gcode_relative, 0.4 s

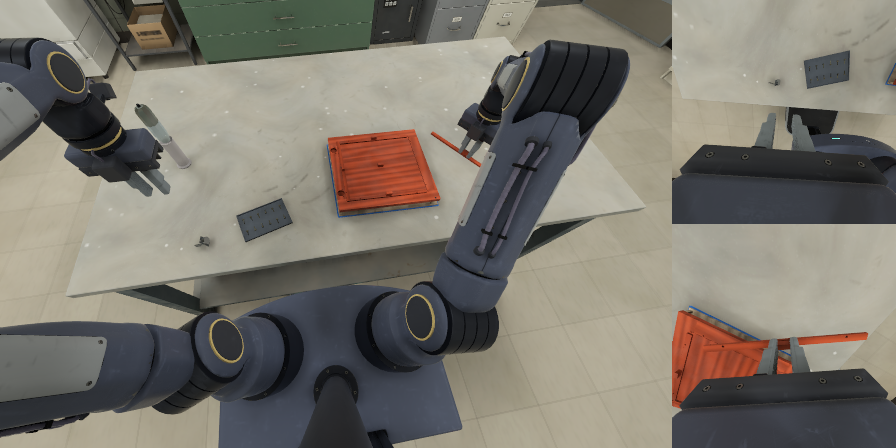R 496 -470 125, 0 0 -100, -83 -55 0, 17. L 373 290 282, -1 0 -100, 0 -100 0, 23. Base. Camera 35 -10 689, 45 -7 -89, -16 -99 0

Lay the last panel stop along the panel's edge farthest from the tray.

T1 G91 G1 X36.4 Y67.9 Z2.5 A0.2 B0.1 C-23.5 S0.0
T2 G91 G1 X0.0 Y0.3 Z-0.1
